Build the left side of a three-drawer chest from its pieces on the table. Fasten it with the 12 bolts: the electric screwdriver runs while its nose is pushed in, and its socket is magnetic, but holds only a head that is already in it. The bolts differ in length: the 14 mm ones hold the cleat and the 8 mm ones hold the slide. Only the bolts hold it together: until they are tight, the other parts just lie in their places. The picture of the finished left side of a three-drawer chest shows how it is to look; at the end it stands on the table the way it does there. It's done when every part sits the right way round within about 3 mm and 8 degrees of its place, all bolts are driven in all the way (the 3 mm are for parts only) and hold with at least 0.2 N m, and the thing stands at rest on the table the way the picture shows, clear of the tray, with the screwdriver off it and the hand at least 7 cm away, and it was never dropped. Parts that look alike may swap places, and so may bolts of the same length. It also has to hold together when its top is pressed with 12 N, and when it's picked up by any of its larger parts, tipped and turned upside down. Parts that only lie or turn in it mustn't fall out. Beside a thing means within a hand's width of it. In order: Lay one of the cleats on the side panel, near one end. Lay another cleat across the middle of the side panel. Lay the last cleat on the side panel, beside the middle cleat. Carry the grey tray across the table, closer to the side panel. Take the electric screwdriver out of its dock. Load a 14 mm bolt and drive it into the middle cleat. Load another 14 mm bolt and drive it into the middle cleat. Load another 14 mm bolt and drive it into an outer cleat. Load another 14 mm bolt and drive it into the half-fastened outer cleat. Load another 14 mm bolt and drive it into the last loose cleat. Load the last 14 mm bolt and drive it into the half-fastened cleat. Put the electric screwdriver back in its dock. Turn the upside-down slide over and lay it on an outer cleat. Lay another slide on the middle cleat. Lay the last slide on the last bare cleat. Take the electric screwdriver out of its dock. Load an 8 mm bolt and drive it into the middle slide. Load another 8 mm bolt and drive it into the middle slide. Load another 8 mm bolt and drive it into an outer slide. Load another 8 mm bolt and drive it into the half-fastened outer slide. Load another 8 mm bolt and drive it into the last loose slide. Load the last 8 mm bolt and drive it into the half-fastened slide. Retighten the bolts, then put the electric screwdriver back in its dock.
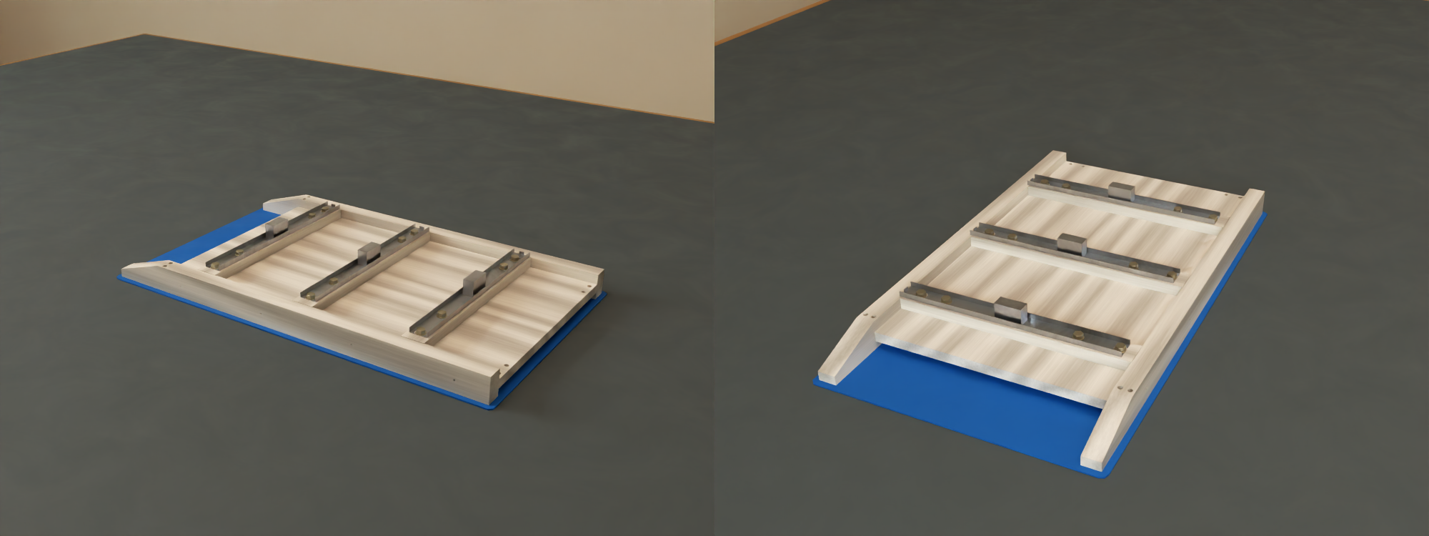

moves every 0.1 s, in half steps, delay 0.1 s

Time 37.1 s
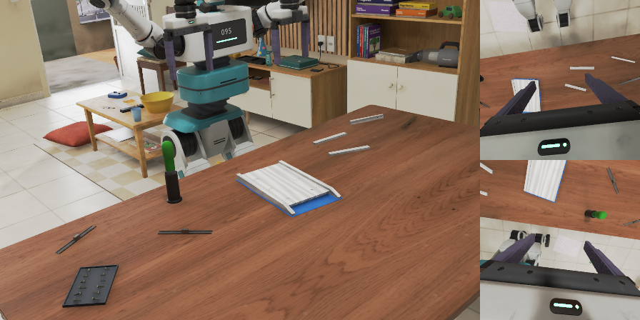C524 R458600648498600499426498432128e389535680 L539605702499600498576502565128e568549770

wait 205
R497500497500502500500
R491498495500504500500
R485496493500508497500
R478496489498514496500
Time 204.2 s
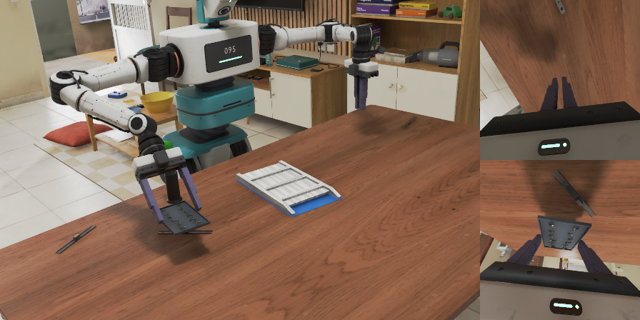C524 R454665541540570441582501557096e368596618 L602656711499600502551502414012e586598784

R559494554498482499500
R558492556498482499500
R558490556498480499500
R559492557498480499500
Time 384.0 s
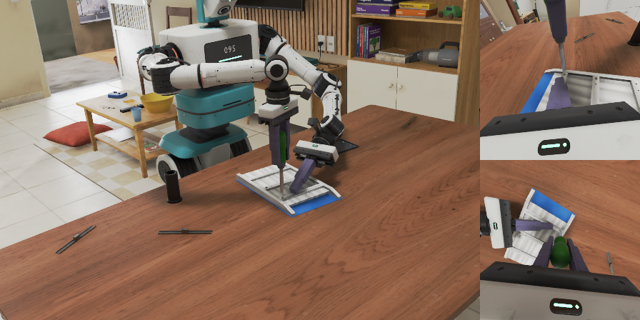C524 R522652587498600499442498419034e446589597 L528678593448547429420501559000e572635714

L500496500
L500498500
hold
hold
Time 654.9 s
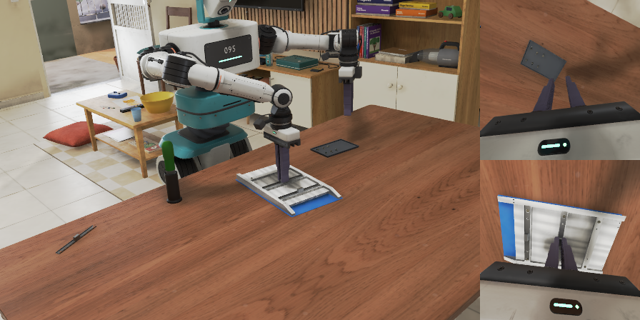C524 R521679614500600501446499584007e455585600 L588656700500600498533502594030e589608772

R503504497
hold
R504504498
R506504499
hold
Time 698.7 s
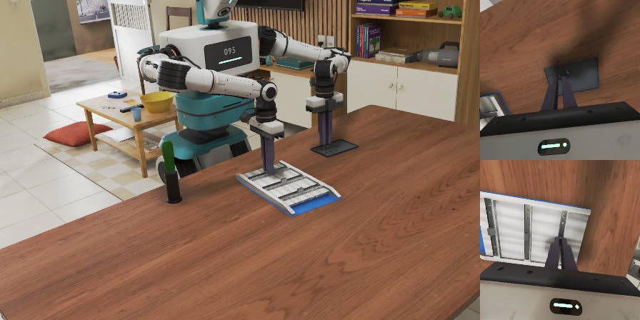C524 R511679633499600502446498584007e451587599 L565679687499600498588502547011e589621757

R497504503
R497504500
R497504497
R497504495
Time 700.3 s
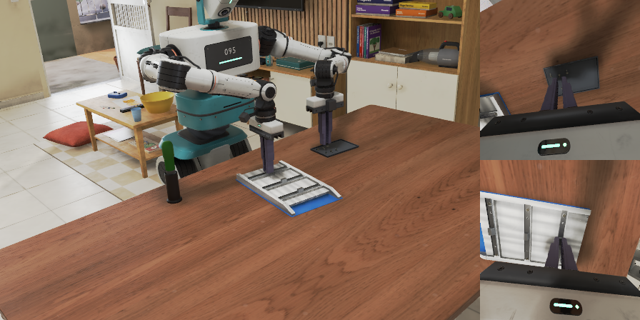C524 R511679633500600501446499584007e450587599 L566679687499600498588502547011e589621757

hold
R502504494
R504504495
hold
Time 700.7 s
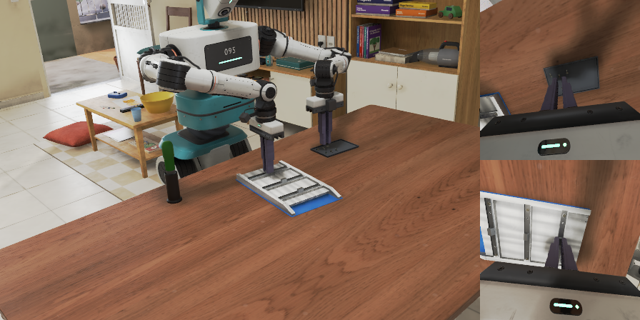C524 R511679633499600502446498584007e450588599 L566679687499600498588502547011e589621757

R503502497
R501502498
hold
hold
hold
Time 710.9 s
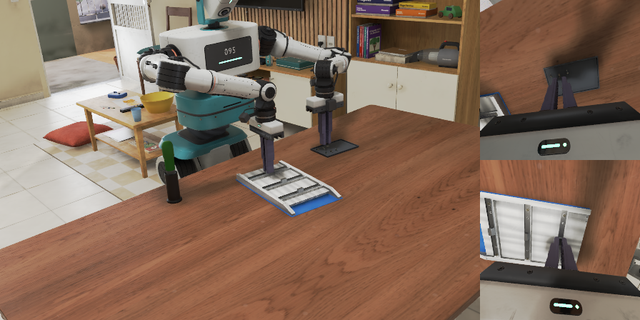C524 R511679633500600502446499584007e450588599 L566679687499600498588502547011e589621757

R503504503
R500504503
R497504500
R498504499
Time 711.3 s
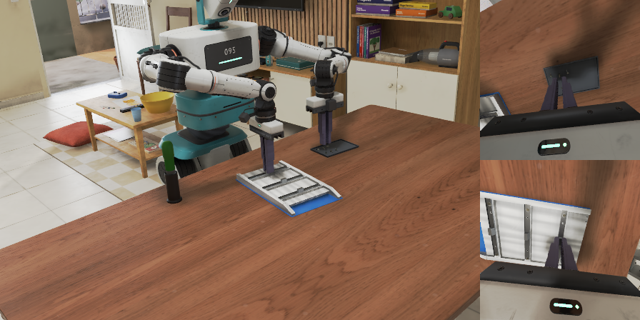C524 R511679633500600501446499584007e450588599 L566679687499600498588502547011e589621757

R499504494
R502504494
R505502494
hold
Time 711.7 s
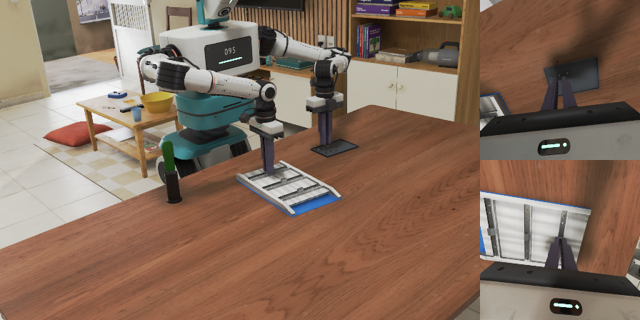C524 R511679633500600502446498584007e450588599 L566679687499600498588502547011e589621757

R505504497
R507504498
R506504499
R504504501
R502504501
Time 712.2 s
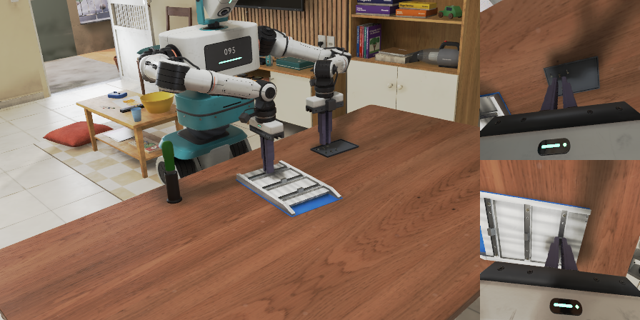C524 R511679633500600502446498584007e450588599 L565679687499600498588502547011e589621757

hold
R500504500
R500504497
hold
hold
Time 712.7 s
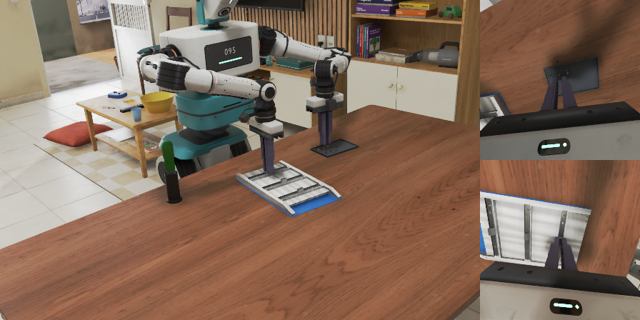C524 R511679633500600502446499584007e450588599 L566679687499600498588502547011e589621757

R501504498
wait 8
R501502498
R501500498500500500517
hold
hold
hold
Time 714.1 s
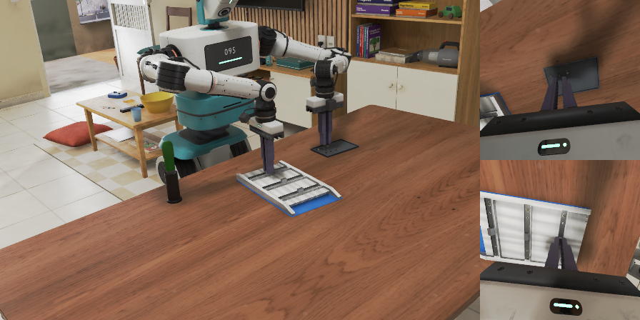C524 R511679633500600502446498584007e450588599 L566679687499600498588502547011e589621757

hold
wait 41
R500500500500500500476
hold
hold
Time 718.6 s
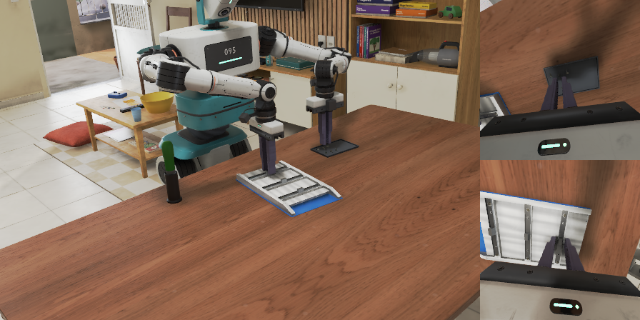C524 R511679632500600502446499584024e450588599 L566679687499600498588502547011e589621757

hold
hold
hold
hold
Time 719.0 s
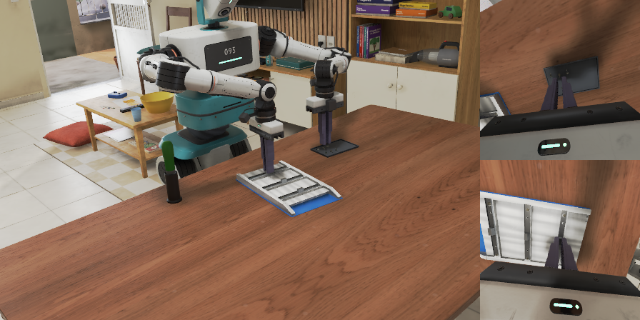C524 R511679633500600502446499584007e450588599 L566679687499600498588502547011e589621757

hold
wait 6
R500502500
R500504500500502500500
R499504502
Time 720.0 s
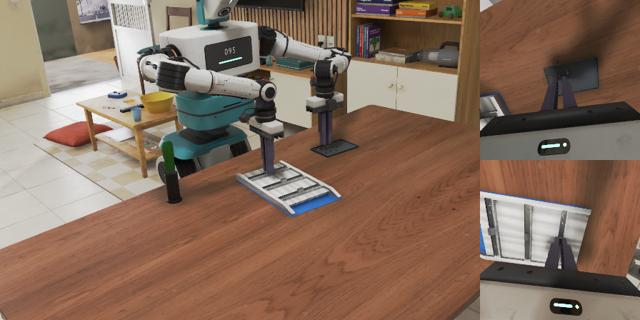C524 R511679633500600502446499584007e450588599 L566679687499600498588502547011e589621757

hold
R496504499501504498500
R497504497
R499504494500502500500
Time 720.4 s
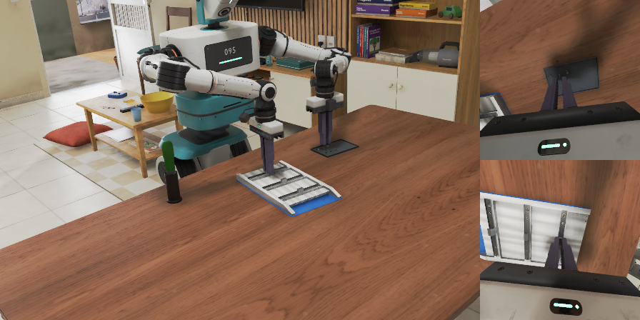C524 R511679633501600502447499585007e450588598 L566679687499600498588502547011e589621757

hold
R502504494
R504504495
R504504498497500500500
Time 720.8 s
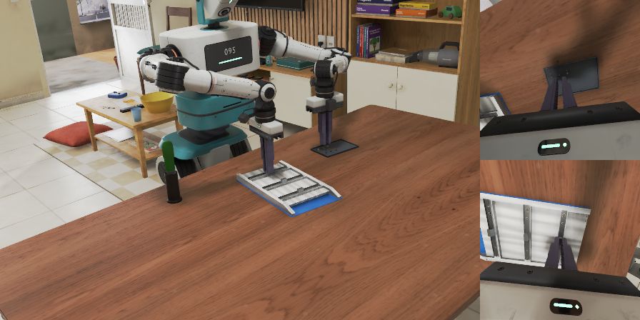C524 R511679633501600503447498585007e449588598 L566679687499600498588502547011e589621757

hold
R503502500
R502502501
R500502500
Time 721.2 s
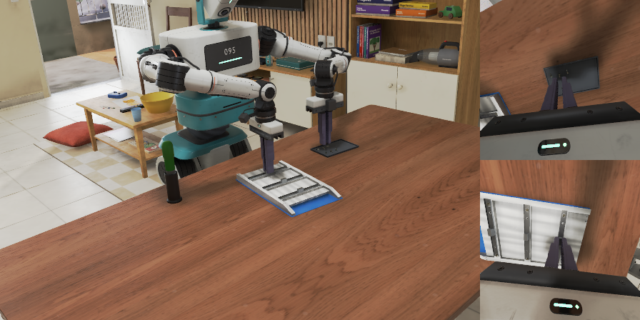C524 R511679633500600502447499585007e450588599 L566679687499600498588502547011e589621757

hold
R498502499
R500502497
hold
hold
R501502498
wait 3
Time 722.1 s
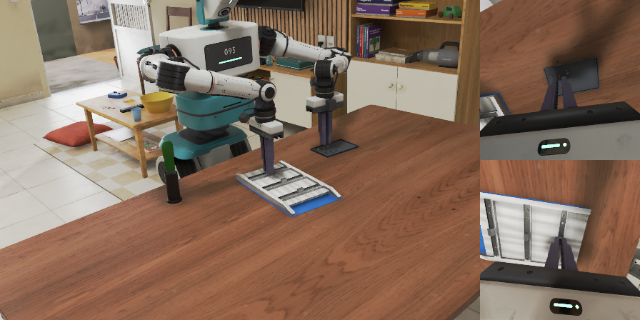C524 R511679633501600502447499585007e450588599 L566679687499600498588502547011e589621757

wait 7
R501500498
R501500498500500500517
hold
hold
hold
R500498500
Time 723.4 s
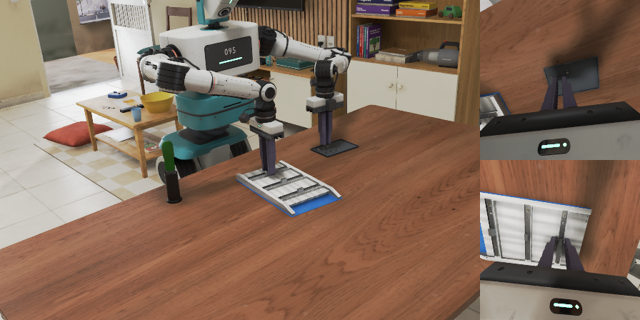C524 R511679632501600502447499585024e450588598 L566679687499600498588502547011e589621757

hold
R500500500
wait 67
R500496500
R499486502
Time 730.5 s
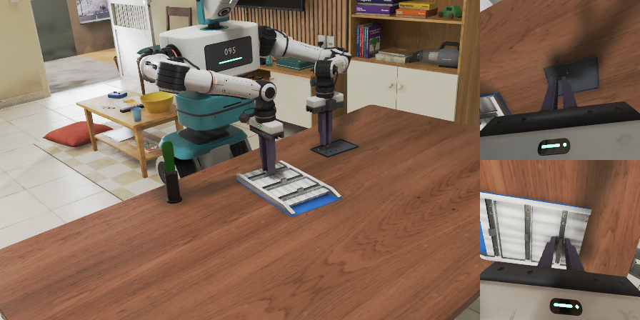C524 R511679632501600502447499585024e450588598 L566679687499600498588502547011e589621757

R499470502
R500448500e493466502
R500428500
R502412501
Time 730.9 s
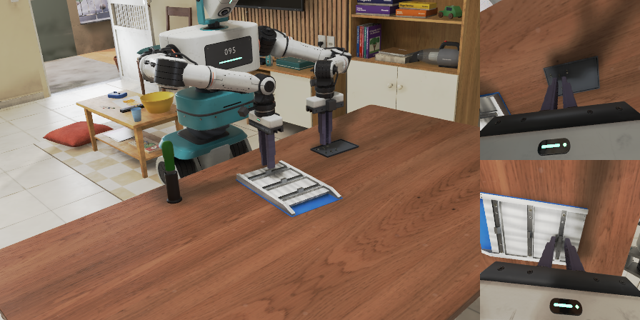C524 R511674633501600502447499585024e449584599 L566679687499600498588502547011e589621757

R501404498
R501402496
R500402497
R500400497
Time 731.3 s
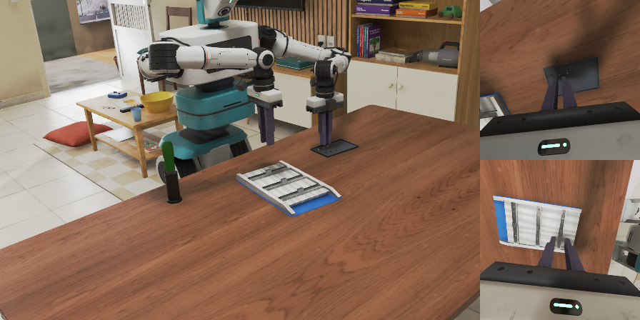C524 R511652632501600502447499585024e445574600 L566679687499600498588502547011e589621757

R493402496500496500503e484454513
R479408493500488500500
R457428486499476502509
R429460475499460502500
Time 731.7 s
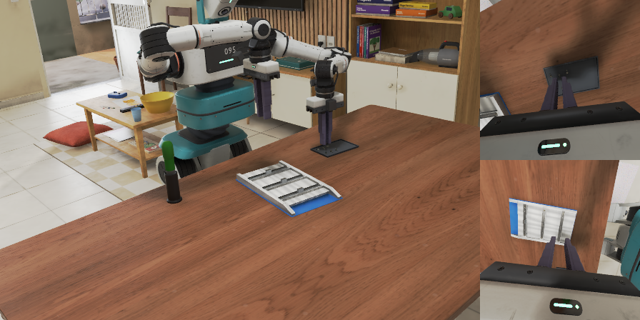C524 R509630631501600502443499582024e441565602 L566679687499600498588502547011e589621757

R410484467500448500513
R404496462502444501500
R406500463500444503506
R406502466497444503500e405528502
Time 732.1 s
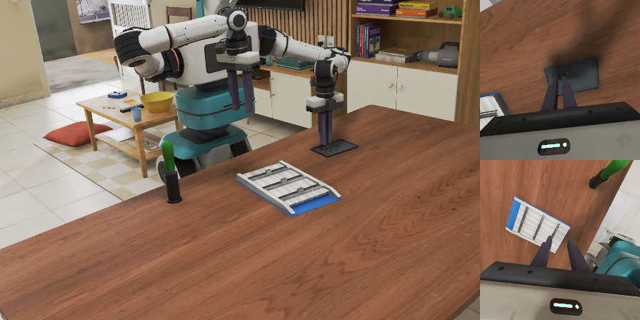C524 R494624625501600501421500561040e422568599 L566679687498600498588502547011e589621757

R406502466499444502507
R407502468500444503500
R406504466500446503506
R403504467500448503500
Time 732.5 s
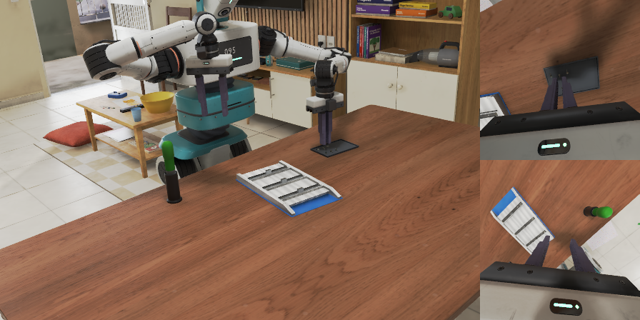C524 R472624617500600501402500518053e400576600 L566679687498600498588502547011e589621757

R403510467500454503503
R407518468499466502500
R416524470499478502500
R429528475
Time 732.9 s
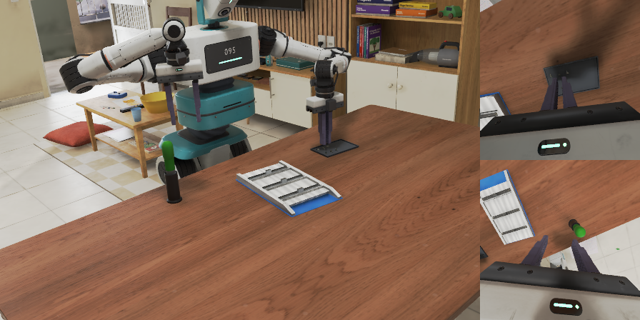C524 R451626609500600501401500484062e380586608 L566679687498600498588502547011e589621757

R447526479499498504500
R465518486
R481510492
R493504496500500500500
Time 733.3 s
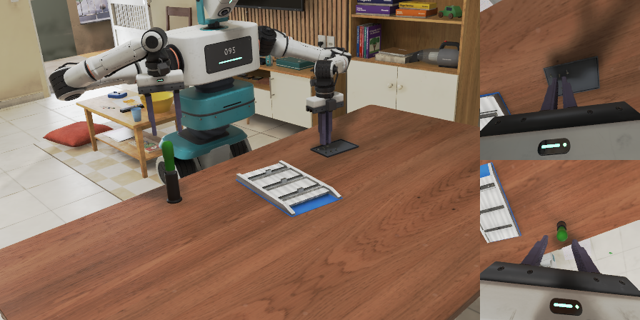C524 R439632605499600500402499480062e370592617 L566679687499600498588502547011e589621757

hold
hold
hold
hold
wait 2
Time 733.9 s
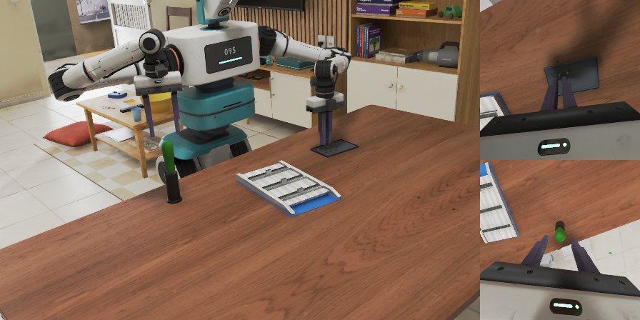C524 R438632604499600500402499480062e369593617 L566679687499600498588502547011e589621757

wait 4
R500504500
R501514498
R501526496
R500540497
R500550500
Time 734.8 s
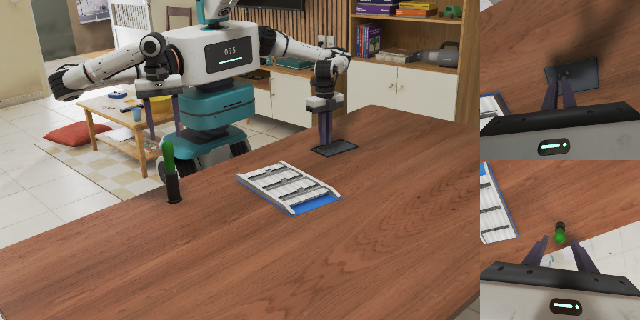C524 R438635604498600500402499480062e368593618 L566679687499600498588502547011e589621757

R500554503
R500554503
R500554500
R500552500
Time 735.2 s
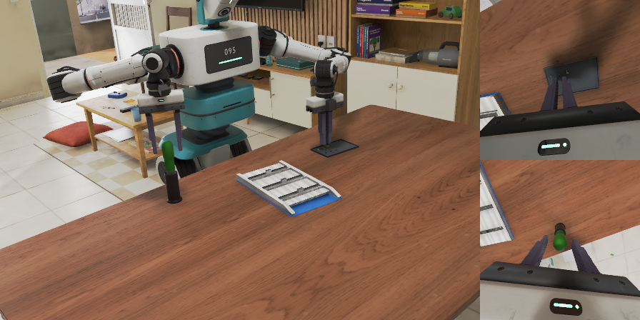C524 R438645604498600501402498480062e366595620 L566679687499600498588502547011e589621757

R500552500500500500500
R498546499
R498532499
R501518498
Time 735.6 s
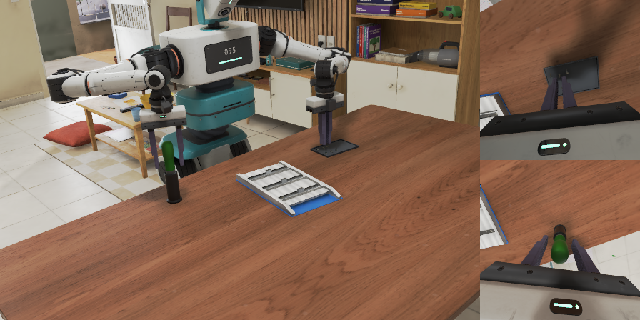C524 R438658604498600501402498479062e365596622 L566679687499600498588502547011e589621757

hold
R500502500
R500500500500500500460
R500500500500500500460
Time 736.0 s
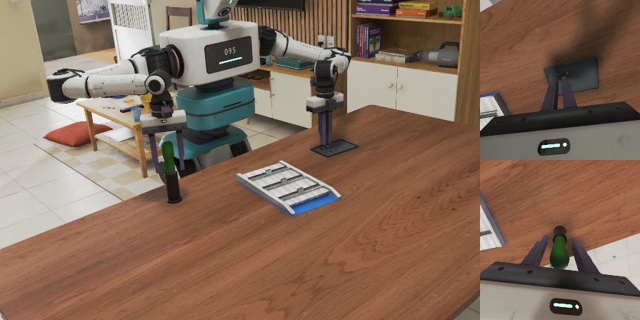C524 R438661604498600501402498479062e365596622 L566679687499600498588502547011e589621757

R500500500500500500460
R500500500500500500460
R499500502500500500463
hold
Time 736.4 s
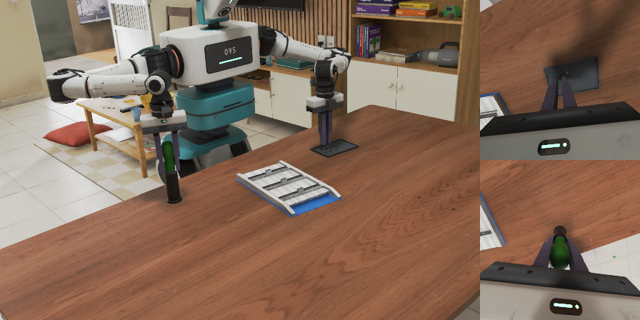C524 R438661604498600500402498479034e365596622 L566679687499600498588502547011e589621757

hold
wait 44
R499496502 L500502500500502500500
R499486502 L501506498501506498500
R499468502 L501512496501512498500
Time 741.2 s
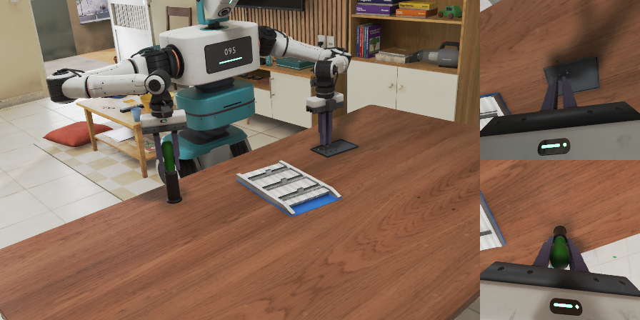C524 R438660604498600500402499479034e365596622 L566679687499600499589502546011e589621757

R501442498 L499516494500518500500
R500422497 L501520496500518500500
R500408500 L503518497498512499500
R502400501 L500512497
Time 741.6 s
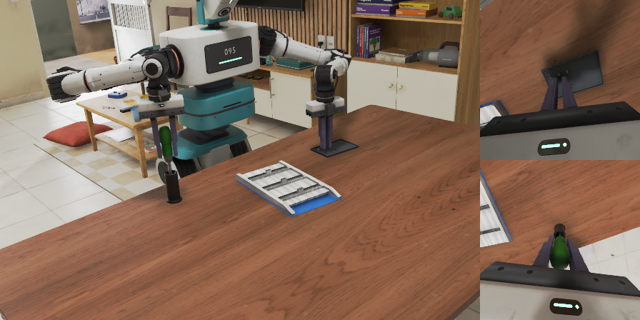C524 R438646604498600500402499480034e365595621 L566683685499600499594501535011e589623756

R504396501 L500508500
R518408507500496500500e536470465 L500506500
R547436518500488500500
R575462528500484500500e568454450 L500502500500500500496
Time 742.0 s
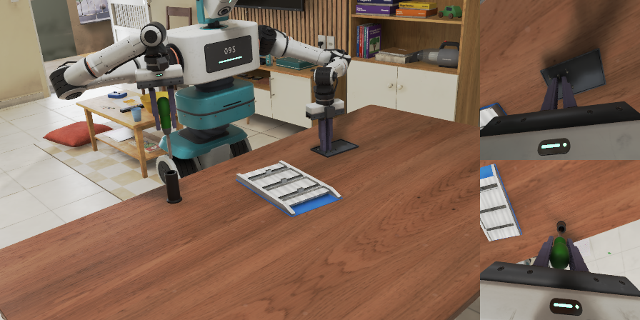C524 R440627605499600500402499478034e371591615 L566684685499600499594501534011e588623756

R591484534500480500500
R597494536500478500500e585454456
R597500536501478498500 L500500503
R597498536500478497500 L499498504
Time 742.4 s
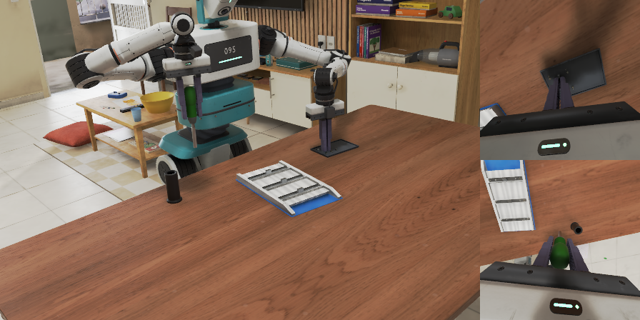C524 R459623612497600500407498464034e388581604 L566685685499600499594501534004e588623756

R597500536500478497500 L498498506
R597502536501478498500 L498502506
R598500535501480498500e600472489 L499504504
R598500535500478497500 L499504502
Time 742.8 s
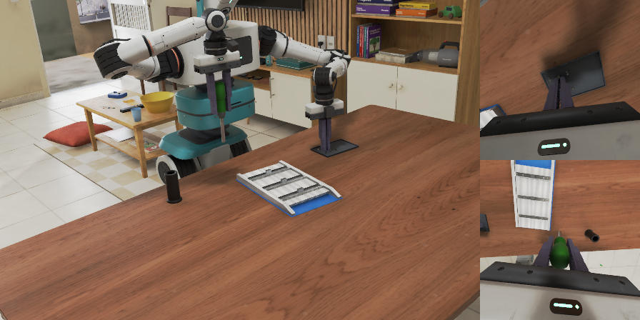C524 R483623621497600500415498447034e411574598 L566685686500600499594501534004e588623757

R597500536500478497500
R597502536500478497500
R597502536500478497500e597488518
R599500538500478497500
